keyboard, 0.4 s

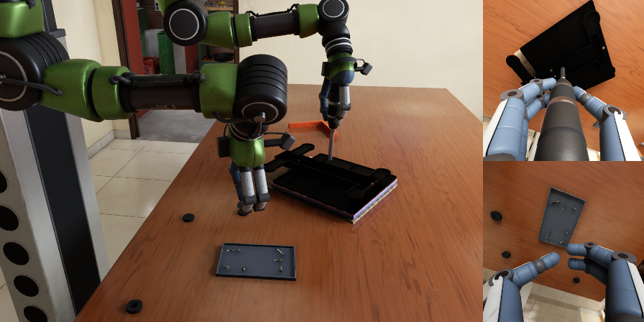R 2 372 609, 0 100 0, 32 0 -95, 9, tips 0 -14 130, 12 13 131, -12 13 131. L 220 323 934, -4 100 -1, 23 0 -97, 20, tips 0 19 145, 12 -19 146, -12 -16 145. Base. Camera 511, -1 42 91, 100 2 0

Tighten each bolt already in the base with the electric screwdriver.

L> d48 r6 s51 x15
